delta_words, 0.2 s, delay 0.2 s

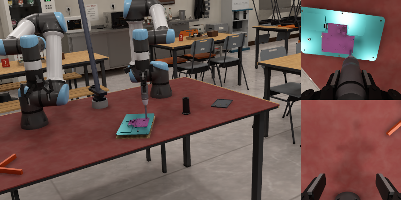R -547 441 1509, -1 100 0, -86 -1 -51, 81. L -61 465 1704, 0 100 -1, -1 1 100, 36. Camera 1427, -2 30 95, 100 6 0

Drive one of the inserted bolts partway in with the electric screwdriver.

R right 0 L up 7 near 1 tipaway 0 close 10
